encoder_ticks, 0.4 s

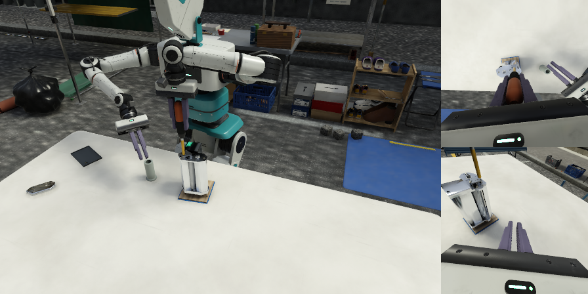R joints 86 39 -102 117 -130 30 38, 479 40 166, 40 69 -60, 87 -50 0, 12. L joints 122 45 -97 99 -65 102 -104, 432 217 340, 0 0 -100, 37 -93 1, 29. Torso joints 343. Base. Camera 1114 838 887, -68 -45 -58, -54 84 -2
3027,2496,883,3378,569,2389,2483,12,3434,2560,945,3171,1306,3208,869,29,343,0,0,2048

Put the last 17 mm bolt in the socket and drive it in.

3028,2496,883,3377,570,2389,2483,12,3429,2562,943,3174,1304,3203,870,19,343,0,0,2048
